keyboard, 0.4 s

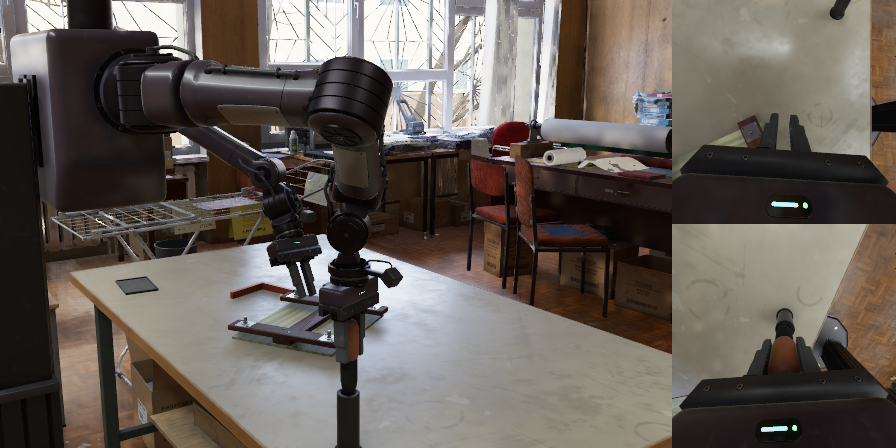R 21 469 1166, 0 100 0, -58 0 -82, 34. L -67 486 1559, 29 86 -42, -83 1 -56, 16. Base. Camera 651, 0 21 98, 100 0 0

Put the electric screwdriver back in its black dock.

R> f8 x33
